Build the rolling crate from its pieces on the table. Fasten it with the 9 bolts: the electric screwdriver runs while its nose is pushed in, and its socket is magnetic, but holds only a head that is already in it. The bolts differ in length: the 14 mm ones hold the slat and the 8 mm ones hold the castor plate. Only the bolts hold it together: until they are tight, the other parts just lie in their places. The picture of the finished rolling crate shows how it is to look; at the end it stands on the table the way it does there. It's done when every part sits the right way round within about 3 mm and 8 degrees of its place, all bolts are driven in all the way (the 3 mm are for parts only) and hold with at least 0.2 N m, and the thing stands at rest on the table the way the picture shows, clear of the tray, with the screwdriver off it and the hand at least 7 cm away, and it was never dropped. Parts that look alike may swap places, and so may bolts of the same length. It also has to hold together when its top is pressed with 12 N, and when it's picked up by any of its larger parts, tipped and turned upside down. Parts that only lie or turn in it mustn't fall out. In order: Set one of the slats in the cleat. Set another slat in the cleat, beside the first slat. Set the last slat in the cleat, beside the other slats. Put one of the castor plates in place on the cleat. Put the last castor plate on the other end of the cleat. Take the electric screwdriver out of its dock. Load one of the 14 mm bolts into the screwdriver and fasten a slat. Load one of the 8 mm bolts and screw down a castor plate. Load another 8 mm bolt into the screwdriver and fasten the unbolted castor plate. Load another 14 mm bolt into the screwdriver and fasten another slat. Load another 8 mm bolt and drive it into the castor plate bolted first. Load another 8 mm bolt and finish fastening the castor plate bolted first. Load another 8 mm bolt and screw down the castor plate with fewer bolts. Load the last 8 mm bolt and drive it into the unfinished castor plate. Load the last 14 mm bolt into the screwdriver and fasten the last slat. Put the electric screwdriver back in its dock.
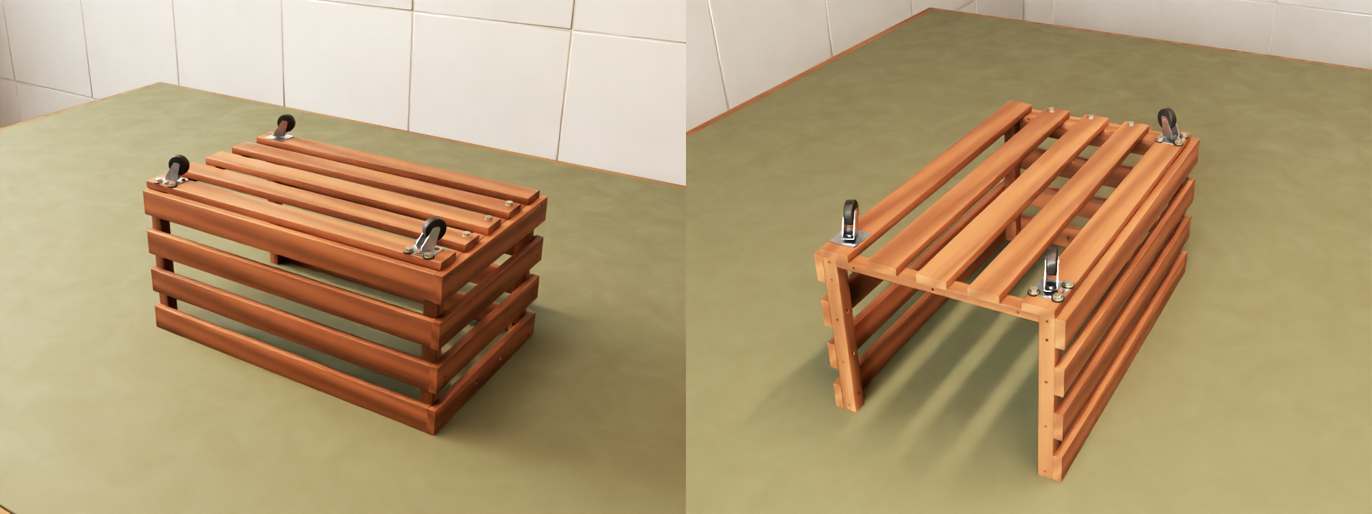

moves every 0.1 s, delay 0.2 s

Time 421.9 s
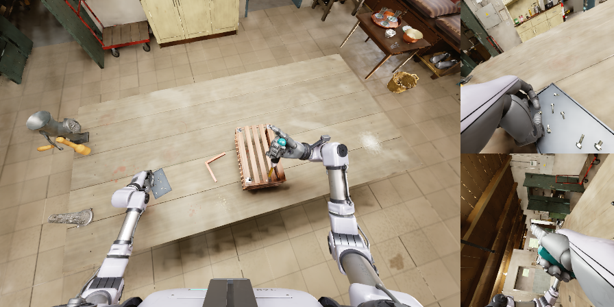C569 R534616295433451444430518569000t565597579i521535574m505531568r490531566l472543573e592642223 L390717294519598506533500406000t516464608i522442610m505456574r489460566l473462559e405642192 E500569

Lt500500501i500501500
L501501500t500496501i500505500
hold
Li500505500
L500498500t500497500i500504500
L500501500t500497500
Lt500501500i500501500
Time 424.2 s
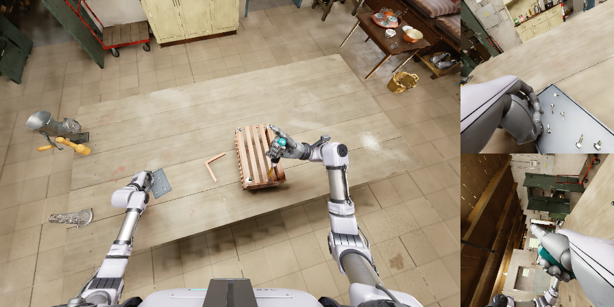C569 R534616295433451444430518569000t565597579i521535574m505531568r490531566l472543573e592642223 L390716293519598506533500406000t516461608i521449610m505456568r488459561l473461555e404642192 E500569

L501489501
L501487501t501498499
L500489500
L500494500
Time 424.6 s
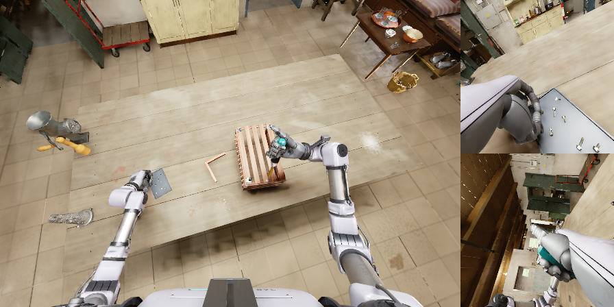C569 R534616295433451444430518569000t565597579i521535574m505531568r490531566l472543573e592642223 L390712294519598507533500406000t515461608i521449610m505456568r488459560l473461555e402641191 E500569

hold
Li500502498
hold
hold
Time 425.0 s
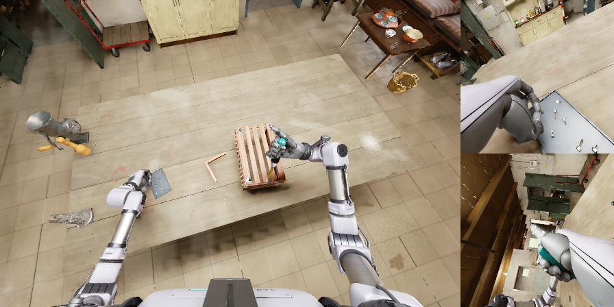C569 R534616295433451444430518569000t565597579i521535574m505531568r490531566l472543573e592642223 L390710294519598506533500406000t515461608i521449610m505456568r488459560l473461555e401640190 E500569

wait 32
Lt501498499
hold
hold
hold
hold
hold
hold
hold
R498499499502500500500 L504497501500501499500
R495498498504500500500 L510493502500502497500
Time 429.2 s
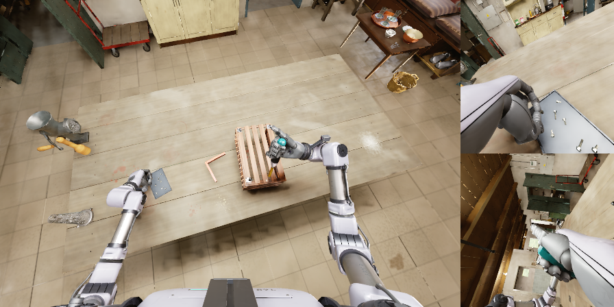C569 R534616295433451444430518569000t565597579i521535574m505531568r490531566l472543573e592642223 L390710294519598506533500406000t516460608i521449609m505456568r488459560l473461555e401640190 E500569

R491496495507500501500 L520487504500504495500
R487496491511500503500 L531481506499507493500
R484496488514500504500 L539476507499509490500
R482496487515500503500 L542473509499509489500
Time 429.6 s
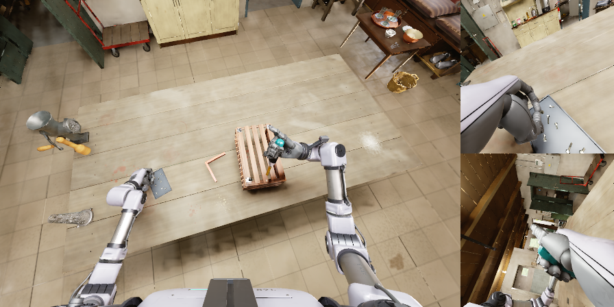C569 R531615293434455440430511570000t565597579i521535574m505531568r490531566l472543573e590642223 L397706295525597505529498404000t516460608i521449609m505456568r488459560l473461555e401640189 E500569

R481496486515500503500 L543473510498509488500
R481496487515500504500 L544474510498510488500
R481498487516500504500r500502495 L545474511498511488500
R481500487516500503500 L546475511498510488500
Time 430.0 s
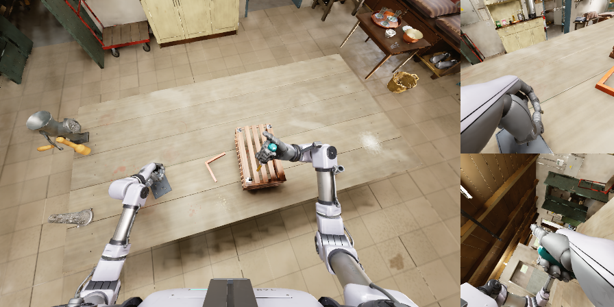C569 R524614287436465432429492570000t565597579i521535574m505531568r490531566l472543573e583646222 L415695298540592499516492402000t516460608i521449609m505456568r488459560l473461555e402641192 E500569

R482503487516500503500 L547477511498510488500
R481505487516501504500 L548478510499510487500
R480506487516500504500 L549478511499511487500
R480507487516500503500 L549479512498511488500
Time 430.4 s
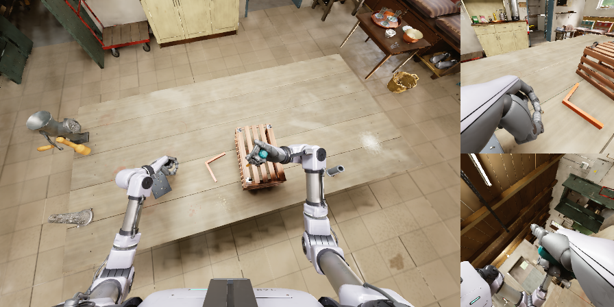C569 R515615281438478425430472566000t565597579i521535574m505531568r490531566l472543573e573648222 L435685301554584490499488401000t516460608i521449609m505456568r488459560l473461555e409646199 E500569

R481507487517500503500 L549481512498511487500
R481508485516500504500 L550483511498510487500
R481509485516500504500 L551484510498510487500
R482509486516500503500 L552484511498511488500
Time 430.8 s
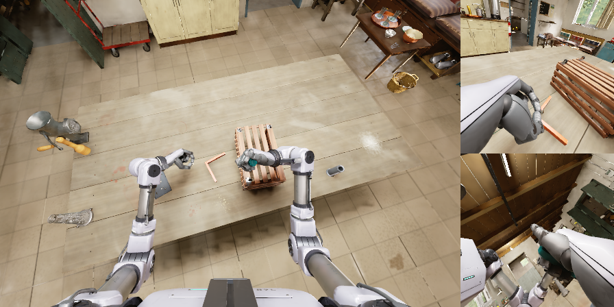C569 R507619275439493421433453557000t565597579i521535574m505531568r490531566l472543573e562651221 L457676305566572478482488402000t516460608i521449609m505456568r488459560l473461555e422650210 E500569

R484508489515500503500 L550485510499511488500
R486507490513500503500 L547486509499509488500
R491505492509500502500 L541486504499508490500
R496502496505500500500 L531485500499506493500
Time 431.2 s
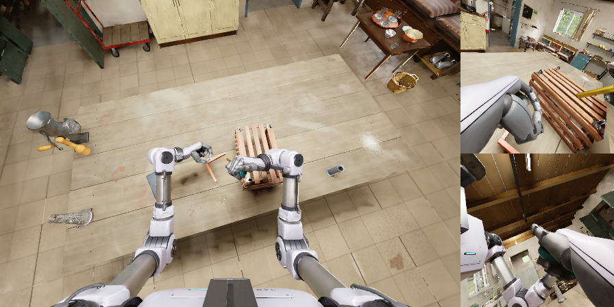C569 R499623270439506421436438545000t565597579i521535574m505531568r490531566l472543573e551651218 L479669309573559466464490407000t516460608i521449609m505456568r488459560l473461555e438651221 E500569

R498500499503500500500 L520486497
R499499500 L510488495500501499500
L504493494
R501499500 L502496496500500499500
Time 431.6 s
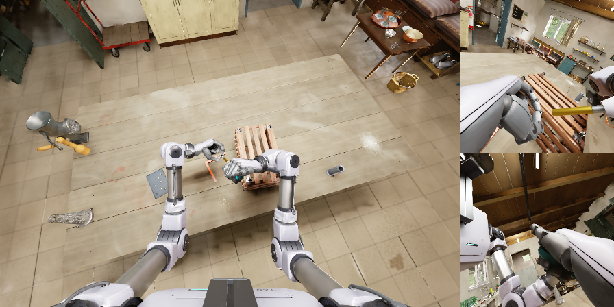C569 R497625268439510422437435541000t565597579i521535574m505531568r490531566l472543573e547651217 L491662308575552460457493410000t516460608i521449609m505456568r488459560l473461555e449650226 E500569

L501497498
R500499500501500500500
hold
hold
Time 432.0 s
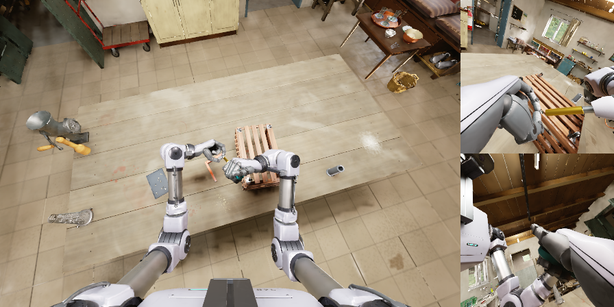C569 R497624268439510422437435541000t565597579i521535574m505531568r490531566l472543573e547651218 L492661307576551460457493410000t516460608i521449609m505456568r488459560l473461555e451650225 E500569

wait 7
Li500502499
hold
hold
hold
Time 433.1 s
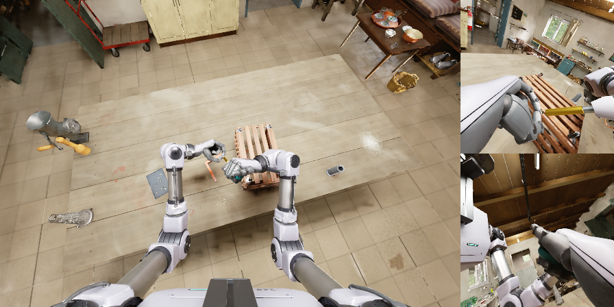C569 R497624268439510422437435541000t565597579i521535574m505531568r490531566l472543573e547651218 L492661307576551460457493410000t516460608i521449609m505456568r488459560l473461555e450650225 E500569

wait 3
L501500499
L502499498
hold
L501498499
hold
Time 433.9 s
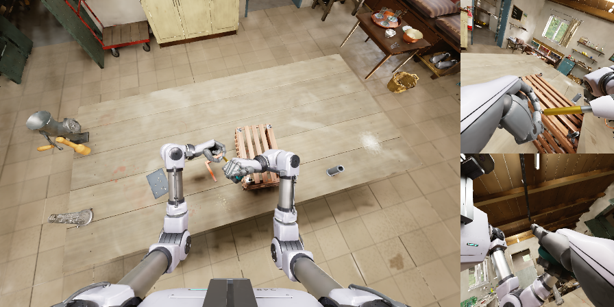C569 R497624268439510422437435541000t565597579i521535574m505531568r490531566l472543573e547651218 L492660306576551460457493410000t516460608i521449609m505456568r488459560l473461555e451650224 E500569

L501499499
L501498499
hold
L500498500
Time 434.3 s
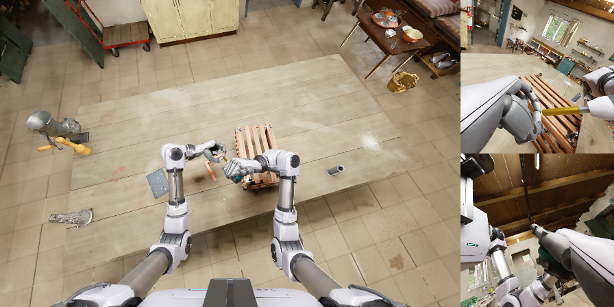C569 R497624268439510422437435541000t565597579i521535574m505531568r490531566l472543573e547651218 L493660306576551460457493410000t516460608i521449609m505456568r488459560l473461555e452650224 E500569

R500499501501501501500 L500498500500499500500
R499498501500504503500 L500499500501496497500
R498498501498507505500 L500500499502493495500
R497498501497508506500 L499500498503492494500
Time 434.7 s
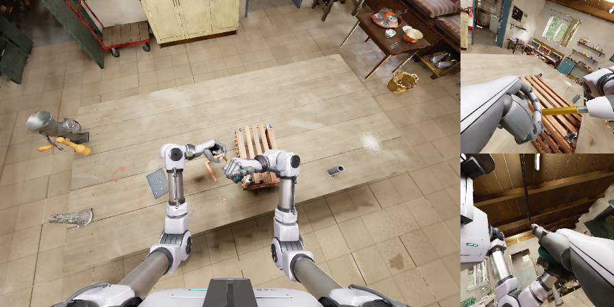C569 R497624268437510423438434542000t565597579i521535574m505531568r490531566l472543573e547651217 L493659306577551461458493409000t516460608i521449609m505456568r488459560l473461555e452650224 E500569

R498498502497508506500 L500500498503492494500
R498498503497509507500 L500500499504491493500
R498499502497509507500 L500501499504491493500
R498499502497508506500 L500500498503491493500
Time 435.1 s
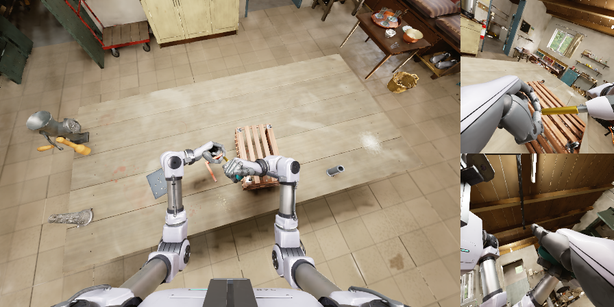C569 R496623269428500430450431552000t565597579i521535574m505531568r490531566l472543573e548652212 L493659306585546472469500405000t516460608i521449610m505456568r488459560l473461555e451651217 E500569

R498498502497508506500 L500499499503491493500
R498498502497508506500 L500499499503491494500
R498498503497509507500 L500500499503491494500
R498497503497509507500 L500500499503492493500i500503498
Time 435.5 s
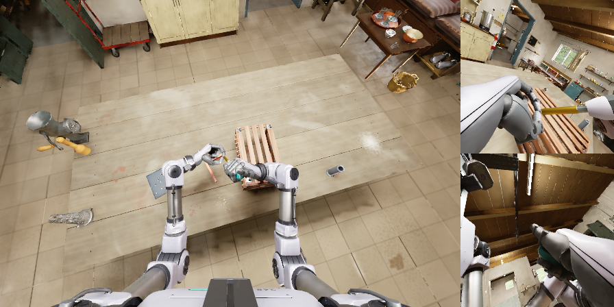C569 R495622270420491440463429560000t565596579i521535574m505531568r490531566l472543573e547652206 L493659306591538486482507402000t516460608i521448610m505456568r488459560l473461555e450652209 E500569

R498498502497508506500 L500500499503492493500
R498497502497508506500 L500501499503491494500
R499497503498508506500 L500501499503492494500
L500500499502495496500
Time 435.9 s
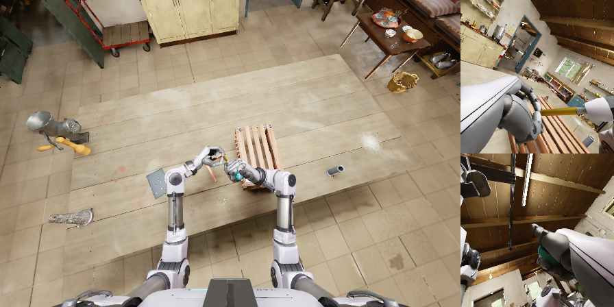C569 R494620272415480451478429567000t565596579i521535574m505531568r490531566l472543573e545652200 L493659306596529499495513401000t516460608i521449609m505456568r488459560l473461555e451652202 E500569

hold
Rr500502494
hold
L500501501
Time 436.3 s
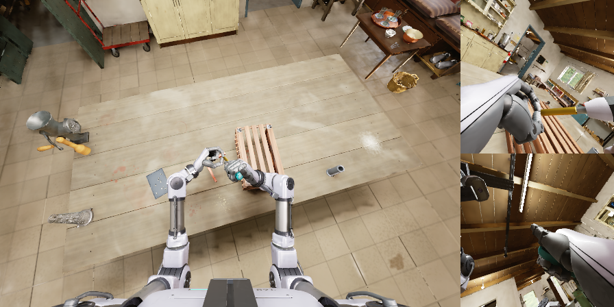C569 R493620272413475457485430570000t565596579i521535574m505531568r490531566l472543573e544652197 L493659306597525505502515401000t516460608i521449609m505456568r488459560l473461555e453652198 E500569

L500502502
L499502502
L498503502
L498503502
L499502502i500502499
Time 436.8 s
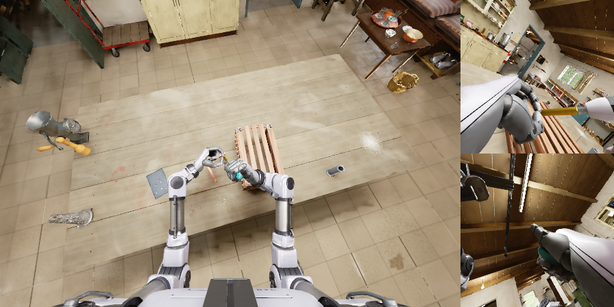C569 R493620273413475456485430570000t565597579i521535574m505531568r490530565l472543573e544652197 L493659307597525505501515401000t516460608i521449609m505456568r488459560l473461555e452652199 E500569

L500502501t500499499m500500499
hold
hold
hold
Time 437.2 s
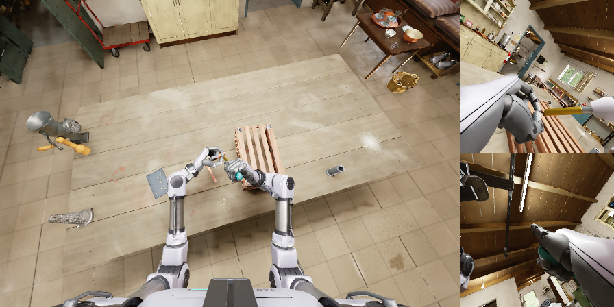C569 R493620272413475456485430569000t565597579i521535574m505531568r490530565l472543573e544652197 L493660308597525505501515401000t516460608i521450609m505456568r488459560l473461555e451652200 E500569

hold
hold
R499500500500500500500
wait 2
R500499500
hold
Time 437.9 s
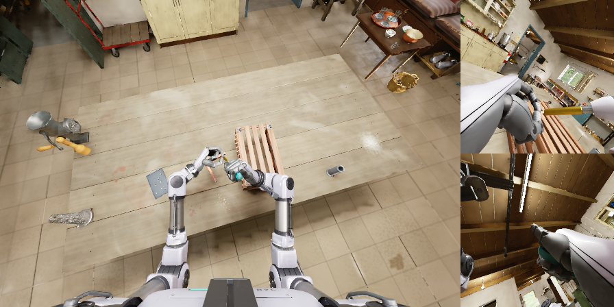C569 R493620272413475457485430570000t565597579i521535574m505531568r490530565l472543573e543652197 L493660307597525505501515401000t516460607i521450609m505456567r488459560l473461555e451652200 E500569

hold
hold
hold
hold
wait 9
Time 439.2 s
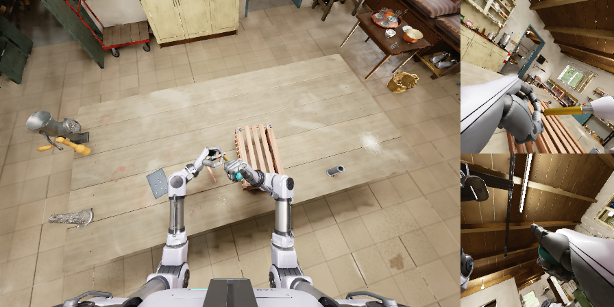C569 R493620272413475457485430570000t565597579i521535574m505531568r490530565l472543573e543651197 L493660307597525505501515401000t516460607i521450609m505456567r488459560l473461555e451652200 E500569

hold
hold
hold
hold
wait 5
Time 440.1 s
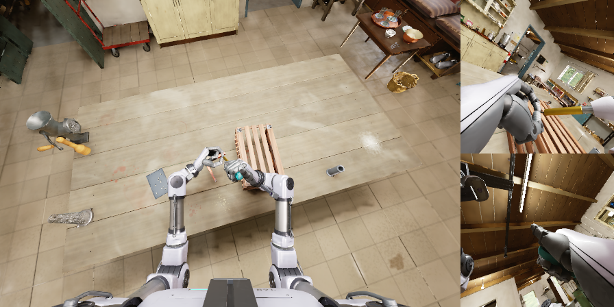C569 R493620272413475457485430570000t565597579i521535574m505531568r490530565l472543573e543651197 L493660307597525505501515401000t516460607i521450609m505456567r488459560l473461555e451652200 E500569

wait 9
R500499500 L499500501t500499500m500500501
R501498499 L497501502t499501500i500497500m500500503r500501502l500501502
R501496501500500499500 L495501506501500502500t500504501i501493501m500500506r500501505l500501504
R502494506498501498500 L493501513501499504500t500505501i501492501m500500506r500501505l500501505
R502491516496501498500 L492498523501498506500r500500504
R502489529494501497500 L491495533502497510500
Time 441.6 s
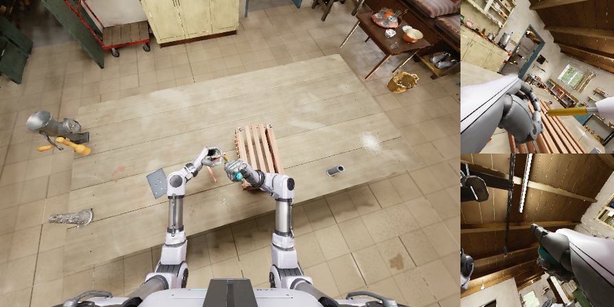C569 R493619272413475457485430570000t565597579i521535574m505531568r490530565l472543573e544652197 L491661309596526505501516401000t516461608i521447609m505457570r489460562l473462556e450652201 E500569

R502489541492501496500 L492492541504497513500
R502490548489502495500 L494491546504496515500
R502492550488502494500 L496491547504496516500
R502495551488502494500 L496492548504496517500
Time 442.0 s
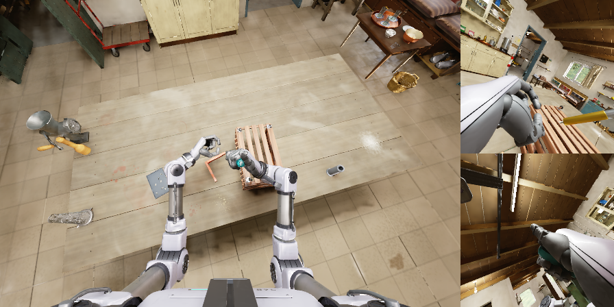C569 R494615284412475460483438576000t565597579i521535574m505531568r490530565l472543573e545652205 L488660322592538510502519402001t516465608i522442610m505457574r489460566l473463560e450652212 E500569

R502497551488503494500 L496494549504495517500
R501499552488503494500 L496497548504495517500
R501500553488503494500 L495500547504495518500
R501502554488502494500 L495502548505495518500
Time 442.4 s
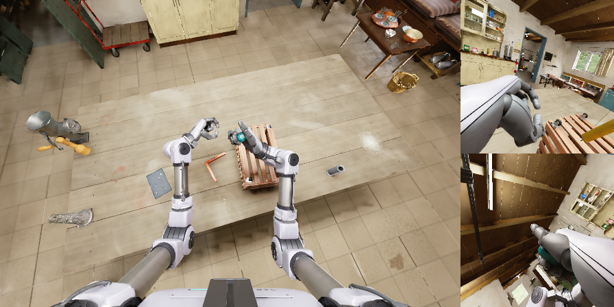C569 R495613306409475467481454587000t565597579i521535574m505531568r490530565l472543573e547651221 L485657343580558517503526403001t516465608i522442610m505457574r489460566l473463560e455648231 E500569

R501505553487502493500 L496504546505496516500
R501507553487503493500 L497505542504496515500
R500511549489503494500 L497504533503496512500
R500516542490502495500 L499503522502497508500
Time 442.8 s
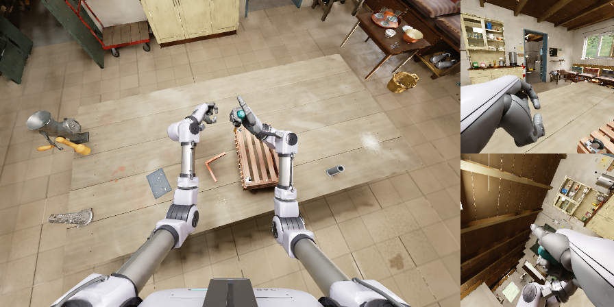C569 R496614328407476473480472594000t565597579i521535574m505531568r490530565l472543573e549646238 L483659363563573526501532405001t516465608i522442610m505457574r489460566l473463560e458640247 E500569

R500520533492502496500 L500504513501498505500
R500521521495502497500 L500502505501499503500
R500520510497501497500 L500501500
R500516504
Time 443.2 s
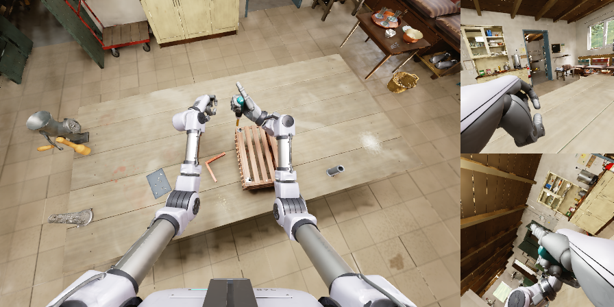C569 R496620347405478479481487597000t565597579i521535574m505531568r490530565l472543573e550639251 L482660374552580530500535406001t516465608i522442610m505457574r489460566l473463560e460634256 E500569

R500509501
R500505501
R500503500
hold
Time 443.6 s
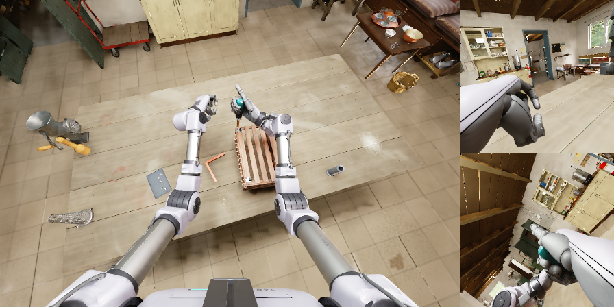C569 R496627349404480480482490598000t565597579i521535574m505531568r490530565l472543573e550637253 L482660374551581531500536407001t516465608i522442610m505457574r489460566l473463560e460634256 E500569

hold
hold
hold
hold
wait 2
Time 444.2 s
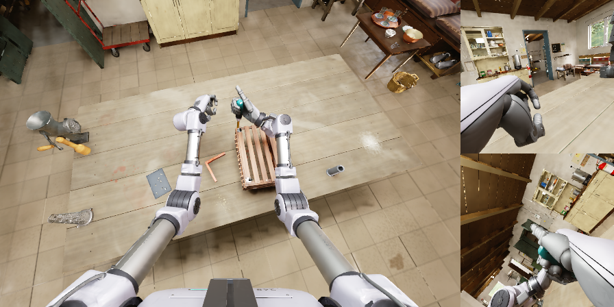C569 R496628349404480480482490598000t565597579i521535574m505531568r490530565l472543573e550637253 L482660374551580531500536407001t516465608i522442610m505457574r489460566l473463560e460634256 E500569

hold
hold
hold
hold
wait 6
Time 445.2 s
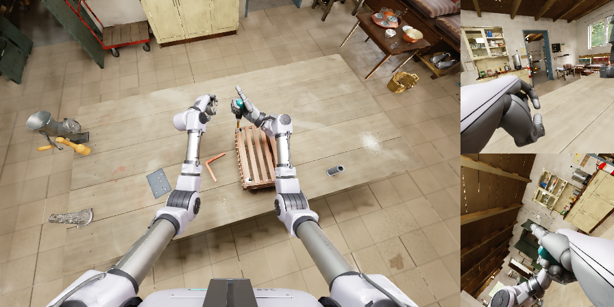C569 R496628349404480480482490598000t565597579i521535574m505531568r490530565l472543573e550637253 L482660374551581531500536407001t516465608i522442610m505457574r489460566l473463560e460634256 E500569

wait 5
R500501500
R499502500
R500502500
R500501501
R500501501
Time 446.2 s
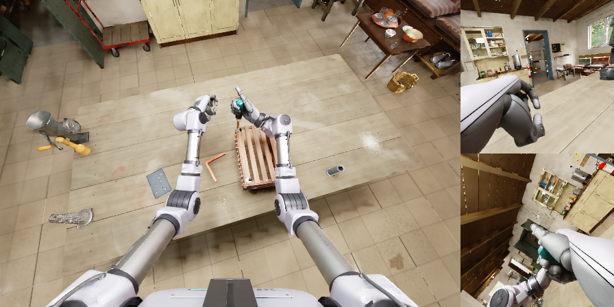C569 R496628349404480480482491598000t565597579i521535574m505531568r490530565l472543573e550637253 L482660374551580531500536407001t516465608i522442610m505457574r489460566l473463560e460634256 E500569

R500501500
R500502500
hold
hold
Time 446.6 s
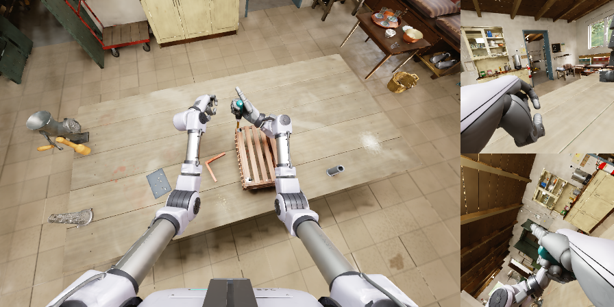C569 R496629349404480480482490598000t565597579i521535574m505531568r490530565l472543573e550637253 L482660374551580531500536407001t516465608i522442610m505457574r489460566l473463560e460634256 E500569

R500500500
R500501500
R500502500
R500502501
R500502501
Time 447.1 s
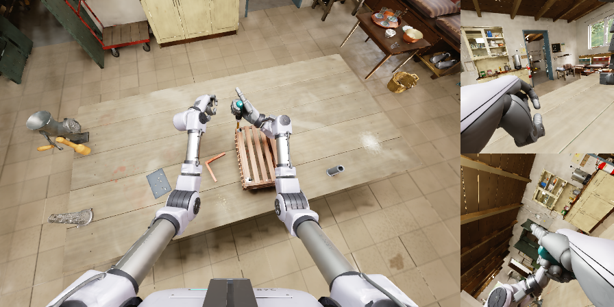C569 R496630349404480480482490598000t565597579i521535574m505531568r490530565l472543573e550637253 L482660374551580531500536407001t516465608i522442610m505457574r489460566l473463560e460634256 E500569

R500501500
R500501500
hold
R500499500
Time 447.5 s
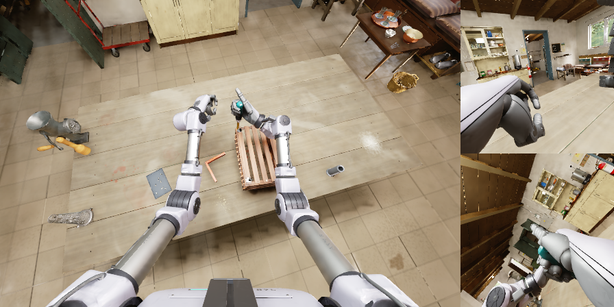C569 R496631350404480480482490598000t565596579i521535574m505531568r490530565l472543573e551637254 L482660374551580531500536407001t516465608i522442610m505457574r489460566l473463560e460634256 E500569

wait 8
R500500501
hold
R499500501
R499501500
